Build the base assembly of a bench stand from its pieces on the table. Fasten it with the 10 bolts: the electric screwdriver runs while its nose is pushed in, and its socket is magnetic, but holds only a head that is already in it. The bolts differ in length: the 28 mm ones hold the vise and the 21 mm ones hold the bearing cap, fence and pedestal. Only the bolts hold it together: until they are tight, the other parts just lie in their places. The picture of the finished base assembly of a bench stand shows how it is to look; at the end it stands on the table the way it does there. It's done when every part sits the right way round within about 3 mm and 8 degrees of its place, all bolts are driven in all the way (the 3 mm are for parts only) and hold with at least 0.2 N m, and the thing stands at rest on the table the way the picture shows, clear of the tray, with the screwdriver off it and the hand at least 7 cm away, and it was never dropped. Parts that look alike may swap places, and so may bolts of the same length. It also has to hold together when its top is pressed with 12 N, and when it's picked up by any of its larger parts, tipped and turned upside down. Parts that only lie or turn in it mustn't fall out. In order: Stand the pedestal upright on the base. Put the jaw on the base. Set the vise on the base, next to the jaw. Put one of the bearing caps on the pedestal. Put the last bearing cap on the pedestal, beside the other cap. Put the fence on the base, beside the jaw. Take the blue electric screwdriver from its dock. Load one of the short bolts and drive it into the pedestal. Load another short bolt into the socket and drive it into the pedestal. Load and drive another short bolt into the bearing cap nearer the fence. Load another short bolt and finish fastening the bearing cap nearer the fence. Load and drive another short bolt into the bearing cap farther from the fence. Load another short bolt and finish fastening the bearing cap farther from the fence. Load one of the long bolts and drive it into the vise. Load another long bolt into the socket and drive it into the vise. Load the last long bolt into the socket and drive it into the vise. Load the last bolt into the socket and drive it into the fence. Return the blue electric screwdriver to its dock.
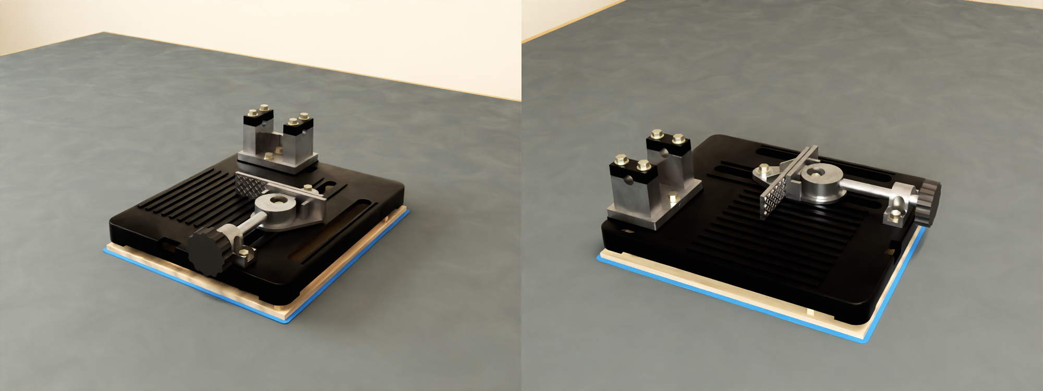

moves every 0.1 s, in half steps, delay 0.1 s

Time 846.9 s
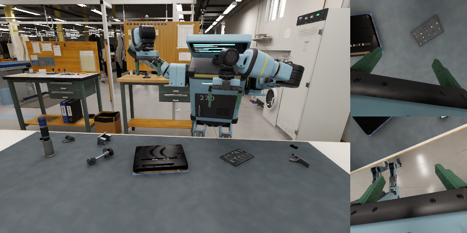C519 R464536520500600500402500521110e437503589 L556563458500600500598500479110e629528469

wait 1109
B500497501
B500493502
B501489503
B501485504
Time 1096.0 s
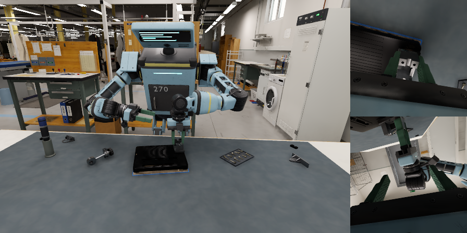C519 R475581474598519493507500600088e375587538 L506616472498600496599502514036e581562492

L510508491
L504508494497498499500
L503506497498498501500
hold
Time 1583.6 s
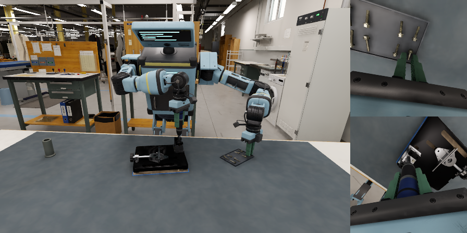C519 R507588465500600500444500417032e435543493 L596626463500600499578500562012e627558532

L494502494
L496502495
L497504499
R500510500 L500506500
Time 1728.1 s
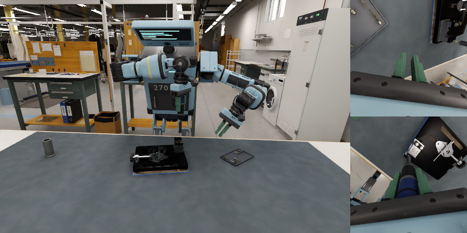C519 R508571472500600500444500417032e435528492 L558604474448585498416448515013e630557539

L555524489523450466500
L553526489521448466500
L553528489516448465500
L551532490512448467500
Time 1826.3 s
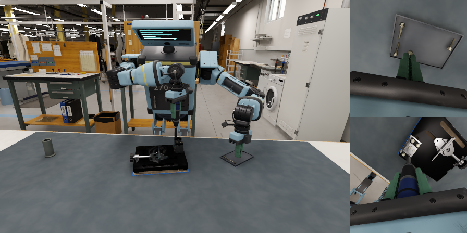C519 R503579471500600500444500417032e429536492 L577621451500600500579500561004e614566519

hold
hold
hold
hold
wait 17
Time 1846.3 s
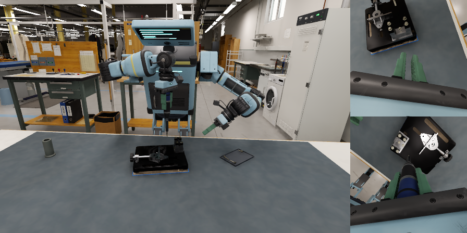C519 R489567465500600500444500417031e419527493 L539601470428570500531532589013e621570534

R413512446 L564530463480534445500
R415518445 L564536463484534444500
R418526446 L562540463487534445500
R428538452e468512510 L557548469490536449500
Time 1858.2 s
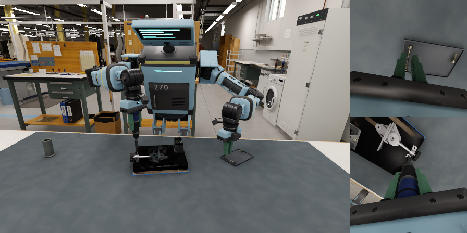C519 R458583444500600500444500417031e402535497 L565620455500600500585501553013e612566517

R500504500
R500502500
R500504500
R500506500
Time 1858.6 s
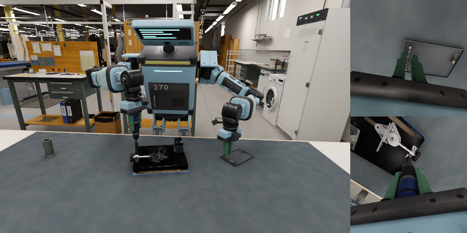C519 R458584444500600500444500417031e402536497 L565620455500600500585501553013e612566517

R500508500
R500508500
R500508500
R500506500
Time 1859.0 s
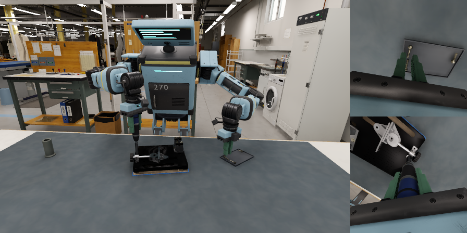C519 R458586444500600500444500417031e402537497 L565620455500600500585501553013e612566517

R500506500
R501506502
R501504502
R500502500
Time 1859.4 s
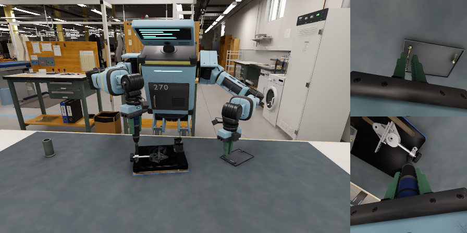C519 R458588444500600500444500417031e402538497 L565620455500600500585501553013e612566517

R500502500
R500504500
hold
R500498500
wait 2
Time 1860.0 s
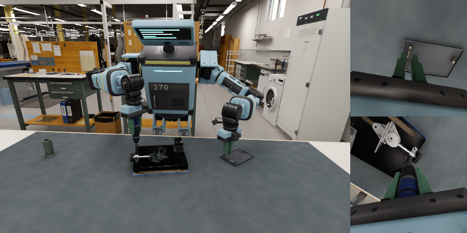C519 R458588444500600500444500417031e402538497 L565621455500600500585501553013e612566517

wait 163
R500504500
R500514500
R500520500
R500518500
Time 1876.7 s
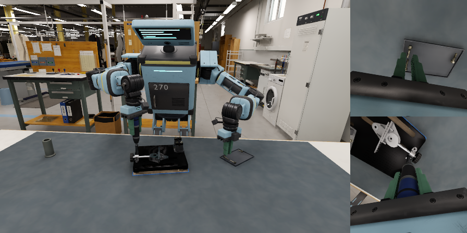C519 R458589444500600500444500417031e402538497 L565620455500600499585501553013e612566517

hold
hold
hold
R500514500
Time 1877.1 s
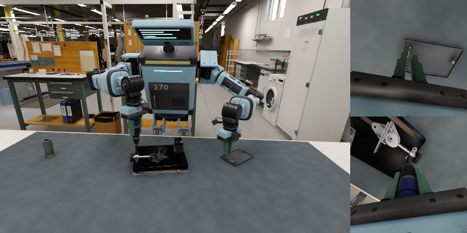C519 R458589444500600500444500417031e402539497 L565620455500600500585501553013e612566517

hold
hold
Re503536503
hold
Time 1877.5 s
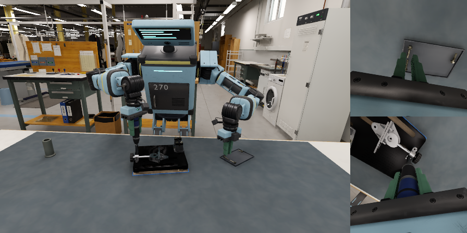C519 R458590444500600500444500417031e402539497 L565620455500600500585501553013e612567517

hold
hold
hold
hold
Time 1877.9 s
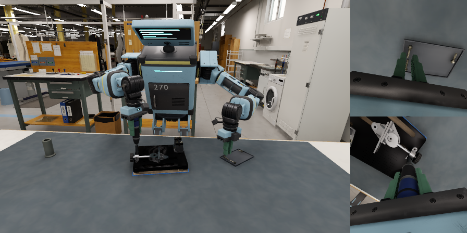C519 R458590444500600500444500417031e403543497 L565620455500600499585501553013e612567517

R500510500 L499502498
L499516498500504500500
L498528501500508500500
R500512500 L498528501
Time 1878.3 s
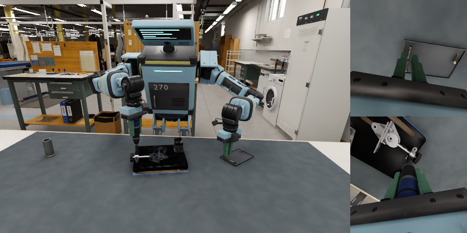C519 R458590444500600500444500417031e403543497 L565623455500600499586501552013e611567517

L502518499500502500500
L504510501
L508504504
L506502504
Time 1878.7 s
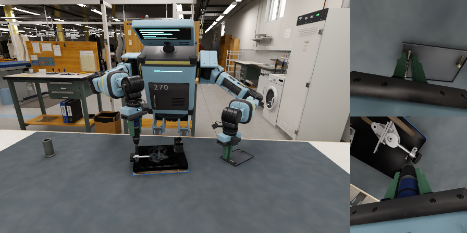C519 R458590444500600500444500417031e403543497 L566626456500600500587501550013e611568518

R500512500 L505502503
L503504501
L500506500
L500506500
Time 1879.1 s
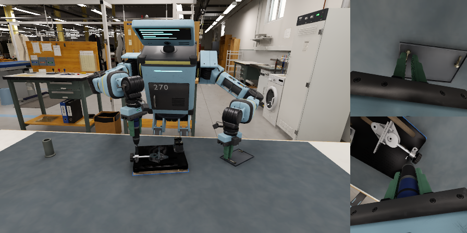C519 R458590444500600500444500417031e403543497 L567627456500600499587501550013e612568519

L500506500
R500512500
L499502498
L499502498
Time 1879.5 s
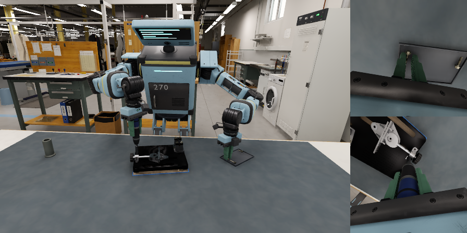C519 R458590444500600500444500417031e403543497 L567627457500600500587501550013e612568519

hold
Le503492497
R500512500
hold
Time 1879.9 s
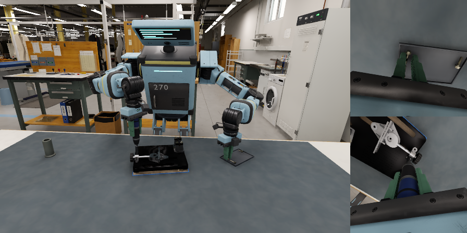C519 R458591444500600500444500417031e403543497 L567627456500600500587500550013e612568518

hold
hold
L499502498500500500487
R500512500
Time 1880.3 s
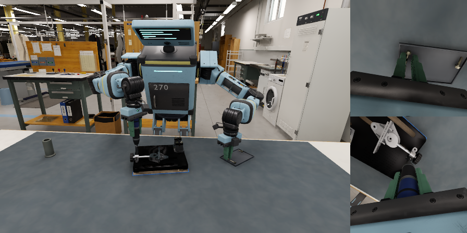C519 R458591444500600500444500417031e403543497 L567627456500600500587500550013e612567518

hold
hold
L500498500
L502486499
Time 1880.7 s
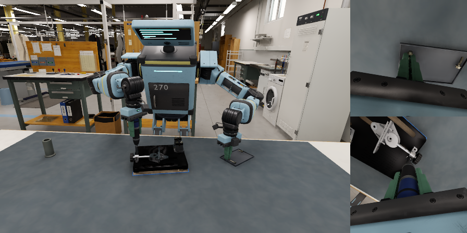C519 R458591444500600500444500417031e403543497 L566627456500600500587501550003e612567518

L502474499
L500470500
L500476500
R500512500 L499486498
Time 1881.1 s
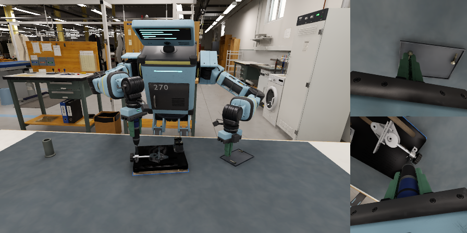C519 R458591444500600500444500417031e403543497 L567622457500600499587501550004e613566518

hold
L499500498
hold
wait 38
R500506500 L494492502499498504500
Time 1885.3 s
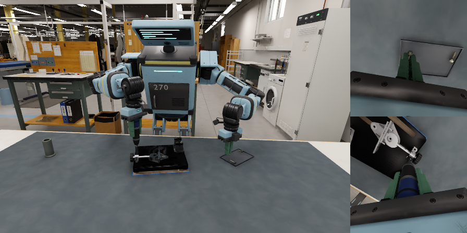C519 R458591444500600500444500417031e403543497 L567621456500600500587501550004e613565518

R501496502 L487480506500492513500
R501486502 L475468512502482527500
R500476500 L460462519506472538500
R508452506 L448462527508466546500
